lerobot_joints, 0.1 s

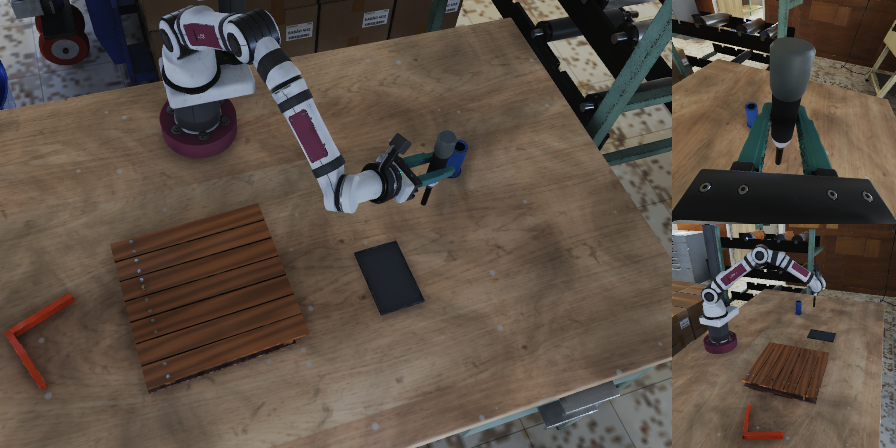R joints -18 48 76 47 92 31, 405 373 259, -26 90 -34, 96 27 0, 29. Camera 1003 -117 1210, -47 24 -85, 32 94 8
{"j1.pos": -18.2, "j2.pos": 47.5, "j3.pos": 75.8, "j4.pos": 46.6, "j5.pos": 92.3, "j6.pos": 31.4, "grip.pos": 36}

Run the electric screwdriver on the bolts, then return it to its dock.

{"j1.pos": -24.1, "j2.pos": 48.6, "j3.pos": 74.3, "j4.pos": 48.0, "j5.pos": 91.1, "j6.pos": 32.3, "grip.pos": 0}
